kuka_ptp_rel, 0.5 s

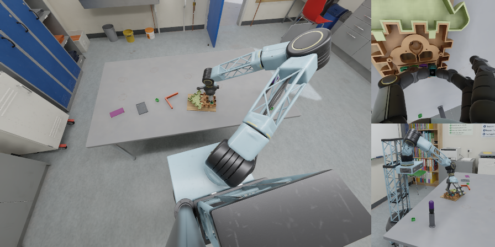R joints 59 62 58 119 -100 59 82, 651 -220 52, 18 -30 -94, 90 -33 28, 12, tips 0 -20 158, 30 95 176, 0 15 160, -30 95 177. Torso joints 504. Base. Camera 3 186 878, 47 -13 -88, -26 -96 0

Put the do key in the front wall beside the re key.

PTP_REL {A1 0.23, A2 0.43, A3 -0.16, A4 -0.09, A5 -0.31, A6 -0.78, A7 -0.20}
GRIP(0.0)
